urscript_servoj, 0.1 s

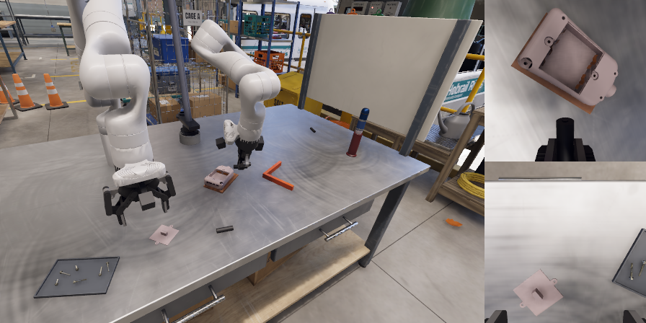R joints 4 37 7 85 -5 58 4, 580 -331 142, 0 0 -100, 0 -100 0, 85. L joints 63 63 65 72 -51 97 -68, 442 22 109, -34 9 -94, -86 37 35, 13. Camera 1053 -381 554, -71 47 -52, 52 85 6
servoj([0.0688, 0.6529, 0.1231, 1.4899, -0.0886, 1.0069, 0.0761]) # right
rq_move(0) # right
servoj([1.0938, 1.0982, 1.1368, 1.2651, -0.8858, 1.6953, -1.1854]) # left
rq_move(216) # left

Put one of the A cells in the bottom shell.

servoj([1.0919, 1.0973, 1.1333, 1.2931, -0.9377, 1.7147, -1.3137]) # left
rq_move(233) # left
